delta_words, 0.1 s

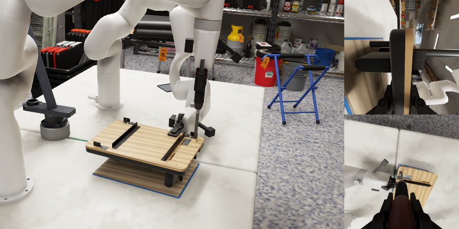R 100 329 994, -4 100 -5, -13 -5 -99, 33. L 36 525 1013, -38 3 -92, -1 -100 -3, 23. Camera 610, 2 40 91, 100 -5 0

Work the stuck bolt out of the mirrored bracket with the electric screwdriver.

R down 1 near 1 tipaway 0 close 33 L left 1 near 1 tipaway 1 tipright 1 close 23
